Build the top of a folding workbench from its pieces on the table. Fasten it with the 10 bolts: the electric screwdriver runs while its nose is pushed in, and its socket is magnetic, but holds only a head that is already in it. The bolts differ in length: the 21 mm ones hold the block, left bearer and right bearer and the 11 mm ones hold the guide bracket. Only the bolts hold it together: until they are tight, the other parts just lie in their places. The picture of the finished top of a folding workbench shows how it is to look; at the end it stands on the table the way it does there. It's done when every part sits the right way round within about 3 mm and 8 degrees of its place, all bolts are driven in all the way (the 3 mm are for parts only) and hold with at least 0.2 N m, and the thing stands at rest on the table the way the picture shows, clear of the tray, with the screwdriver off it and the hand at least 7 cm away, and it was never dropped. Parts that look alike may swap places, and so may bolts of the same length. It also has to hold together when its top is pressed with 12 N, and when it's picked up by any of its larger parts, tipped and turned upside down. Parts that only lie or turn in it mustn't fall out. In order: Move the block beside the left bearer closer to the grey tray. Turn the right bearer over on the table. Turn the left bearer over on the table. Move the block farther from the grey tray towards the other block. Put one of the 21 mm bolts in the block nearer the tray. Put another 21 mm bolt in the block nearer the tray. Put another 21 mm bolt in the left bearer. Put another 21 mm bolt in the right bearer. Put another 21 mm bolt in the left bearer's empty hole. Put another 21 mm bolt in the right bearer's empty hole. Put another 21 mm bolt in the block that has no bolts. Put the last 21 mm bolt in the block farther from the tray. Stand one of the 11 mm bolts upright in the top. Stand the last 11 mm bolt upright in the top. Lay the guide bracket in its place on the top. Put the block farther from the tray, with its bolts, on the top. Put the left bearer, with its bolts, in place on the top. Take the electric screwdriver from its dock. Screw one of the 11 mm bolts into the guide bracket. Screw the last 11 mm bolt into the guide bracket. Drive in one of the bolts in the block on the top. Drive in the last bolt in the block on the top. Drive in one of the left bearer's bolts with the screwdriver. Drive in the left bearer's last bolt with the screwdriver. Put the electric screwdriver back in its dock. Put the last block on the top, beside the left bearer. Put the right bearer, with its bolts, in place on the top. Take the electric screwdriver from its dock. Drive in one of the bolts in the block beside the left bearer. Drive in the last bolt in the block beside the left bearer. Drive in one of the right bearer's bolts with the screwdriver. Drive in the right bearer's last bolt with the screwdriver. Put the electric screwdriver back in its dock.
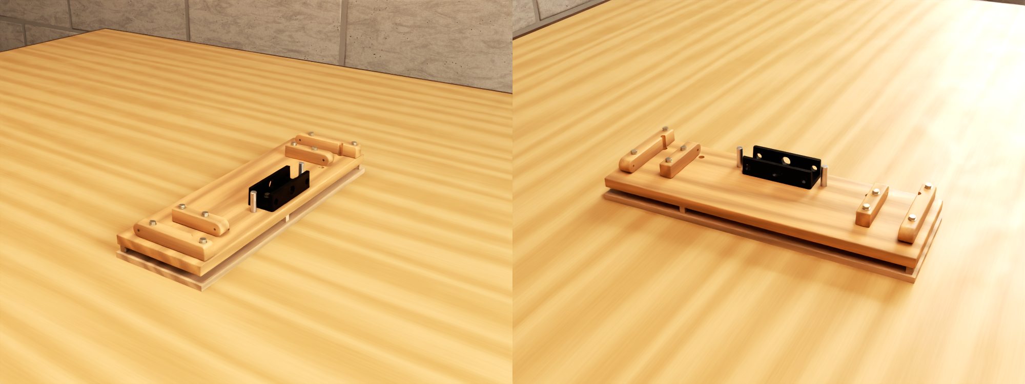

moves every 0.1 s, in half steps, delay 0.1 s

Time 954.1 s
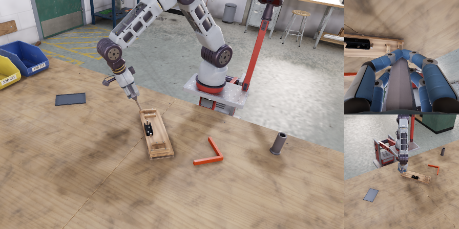C536 R466659496536589528456490589000t520496642i518505646m482502645r482492647e508553524

R504474505497502505500r500540471
R513466507492498509500
R520476499493496508500
R533488490495492504500
R553486483497488502500
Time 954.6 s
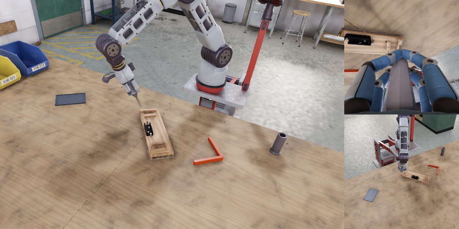C536 R467654496533591526455491589000t520496642i518505646m482502645r482492647e513548527

R569480478497484502500
R579478478495480504500
R588480479495478504500
R594480477494476502500
R594480474492478503500
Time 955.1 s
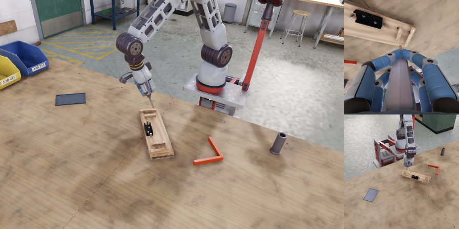C536 R485650491526593527442492581000t520496642i518505646m482502645r482492647e527539528

R594478474492478503500
R593478475493478501500
R591478476493478501500
R591478479493478501500
R592476478493478501500
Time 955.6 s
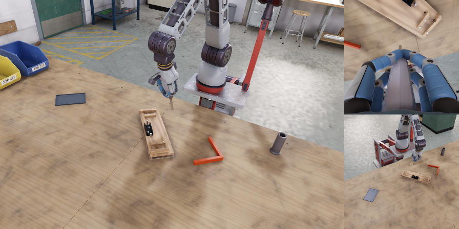C536 R510645484518595526427495568000t520496642i518505646m482502645r482492647e544532532

R591476476493478501500
R591476476493478501500
R591476479493478501500
R591474479494478499500
R589476478494478499500
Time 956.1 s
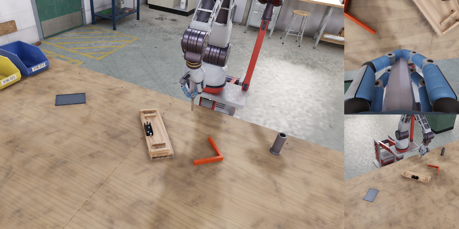C536 R534639478511597523414497551000t520496642i518505646m482502645r482492647e557527538

R589480478494478499500
R589484480493478501500
R588486482493478501500
R589488483493478501500
R590492482494478499500
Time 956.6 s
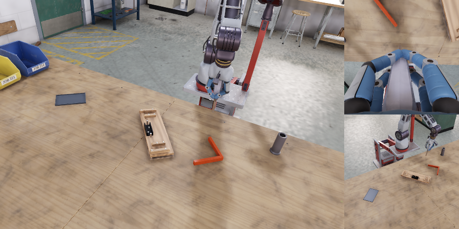C536 R557634472505598519405498533000t520496642i518505646m482502645r482492647e565526542

R591496479494478499500
R589498478493478501500
R587500477493478501500
R585500479493478501500
R583502480494478499500
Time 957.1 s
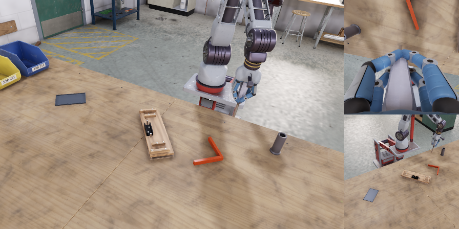C536 R583634466500599514401498511000t520496642i518505646m482502645r482492647e573526539

R586502483493478498500
R588502482493478498500
R589496480492478499500
R588494479494478499500
R588494482494476499500
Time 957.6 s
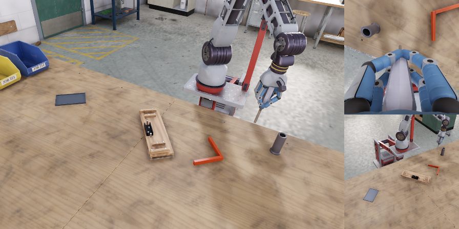C536 R603634461497600508400498492000t520496642i518505646m482502645r482493647e579528536

R586496483493476498500
R582494481493478498500
R572494481493480498500
R559498484496484498500
R541500491496488498500
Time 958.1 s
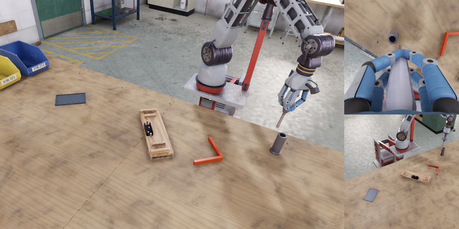C536 R627633455497600501404497471000t520496642i518505646m482502645r482493647e589531530

R525504496
R511502501499496498500
hold
hold
hold
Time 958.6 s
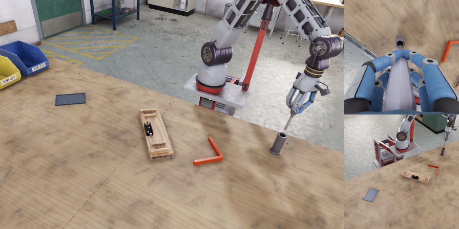C536 R631634454497600500406498466000t520496642i518505646m482502645r482493647e590532529

hold
hold
hold
R502498499
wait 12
R500506500
R500516500
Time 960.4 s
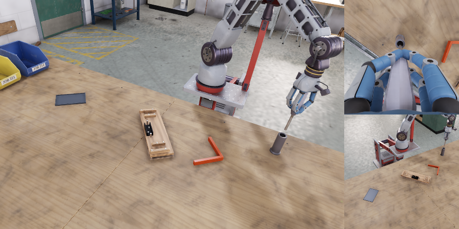C536 R631634454498600500406498466000t520496642i518505646m482502645r482493647e590532529

R499532498
R497542500500500497500
R497550500
R498552501
R501554502
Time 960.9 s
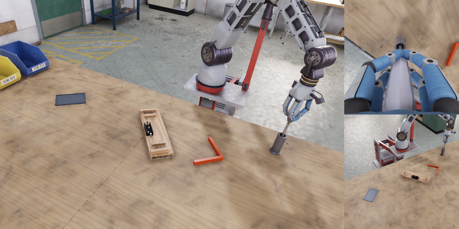C536 R631644454499600500406499466000t520496642i518505646m482502645r482493647e592534526

R501552502
R501552502
R501550502
R501538502
R500526500
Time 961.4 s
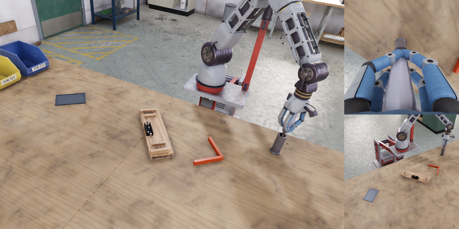C536 R632659454499600500406499466000t520496642i518505646m482502645r482493647e595537520

R500512500
R500504500
hold
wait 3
R500500500
R500502500
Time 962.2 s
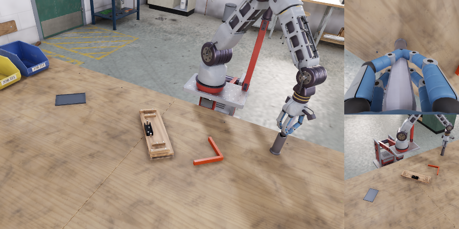C536 R632661454499600500406499466000t520496642i518505646m482502645r482493647e596539518

R500504500
R500506500
R500508500
R500506500
R500506500
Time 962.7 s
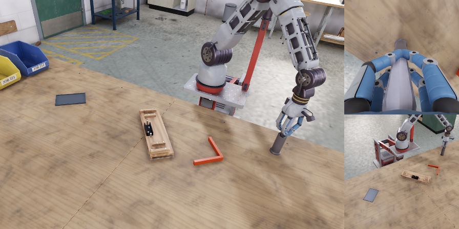C536 R632663454499600500406499466000t520496642i518505646m482502645r482493647e597539517

R499506498
R499506498
R502506499
R500496500
hold
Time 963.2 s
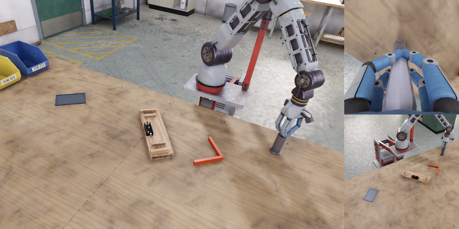C536 R631665454499600500406499466000t520496642i518505646m482502645r482493647e597540516

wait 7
R500500500
Rt499511494i500471480m500472480r500532479
Rt499491502i500498495m500499496r500505494
Rt499472504i500525500m500528501r500478499
Rt499471505i500532501m500534502r500471500
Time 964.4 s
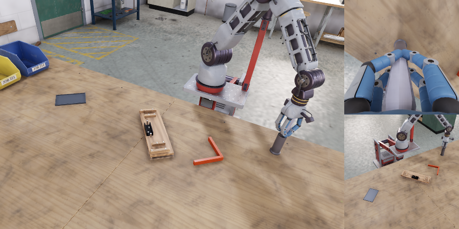C536 R631664454499600500406499466000t520494641i518506645m482503644r482491646e597540516

R503500500t499466504i500533501m500534502r500468500
Rt499484501i500518500m500518500r500482500
Rt499495500i500506500m500507500r500494500
Rt499502500m500501500r500501500
Rt500503500
Rt500502500i500499500
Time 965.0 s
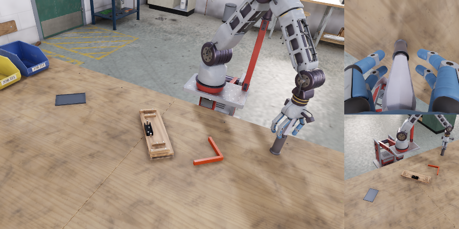C536 R632664454499600500406499466061t518461647i518538647m482538647r482462646e597540516

Rr500501501
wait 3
R500498500
R500496500
R499490498
R499480498
R497468500
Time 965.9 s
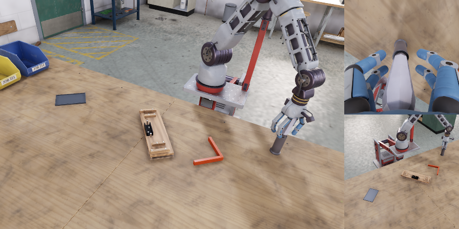C536 R631663454499600500406499466059t518463647i518537647m482537647r482463647e597539517

R498452501
R498436501
R501424502
R501422502
R500424503
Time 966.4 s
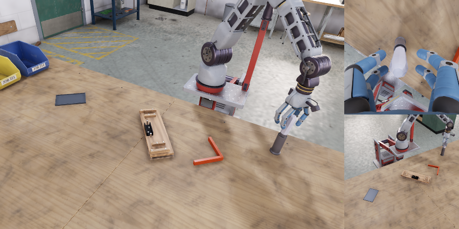C536 R631649454499600500406499466059t518463647i518537647m482537647r482463647e593535523

R500430503
R498446501501500502500
R500466500
R500486500
hold
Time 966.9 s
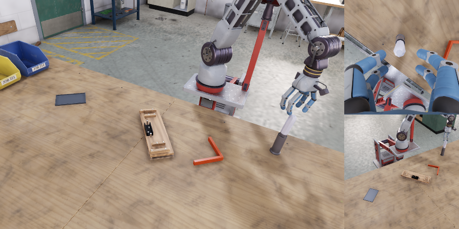C536 R631633455498600500406499466059t518463647i518537647m482537647r482463647e590532530

hold
hold
hold
hold
hold
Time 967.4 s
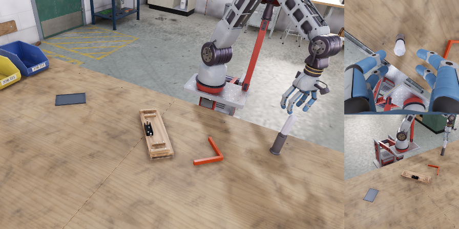C536 R631633455498600500406498466059t518463647i518537647m482537647r482463647e590532530

hold
hold
hold
hold
hold
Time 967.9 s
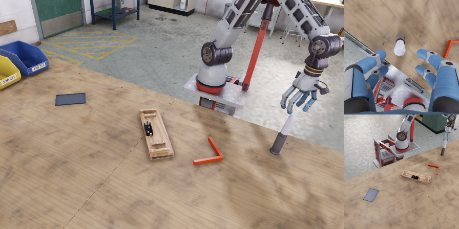C536 R631633455498600500406498466059t518463647i518537647m482537647r482463647e590532530

done
